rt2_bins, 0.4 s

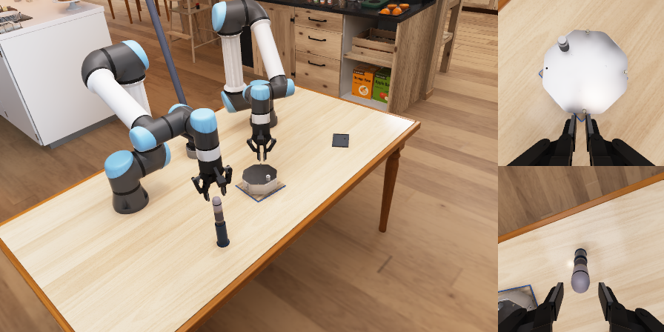R 534 -332 238, 0 0 -100, -34 -94 0, 50. L 369 72 102, 13 -19 -97, -76 -65 3, 13. Camera 1403 -985 1093, -59 56 -58, 72 69 -8

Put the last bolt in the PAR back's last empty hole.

0 128 128 128 128 128 128 106 146 187 138 159 153 149 207
